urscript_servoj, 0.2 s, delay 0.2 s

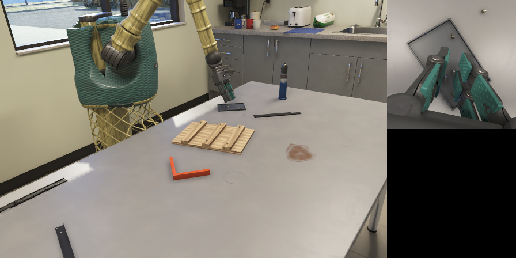R joints 143 -8 16 127 -96 -28 -34, 647 -134 814, 40 -31 -86, -60 -80 1, 18. Torso joints 527. Base. Camera 831 -1718 1374, -22 88 -42, 98 21 -6
servoj([2.4991, -0.1348, 0.2838, 2.2143, -1.6737, -0.4855, -0.5919])
rq_move(214)
set_torso([0.527])
set_base([0.000, 0.000, 0.0000])

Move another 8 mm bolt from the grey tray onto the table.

servoj([2.4809, -0.1403, 0.2816, 2.2153, -1.7176, -0.4853, -0.5509])
rq_move(230)
set_base([0.000, 0.000, -0.0002])
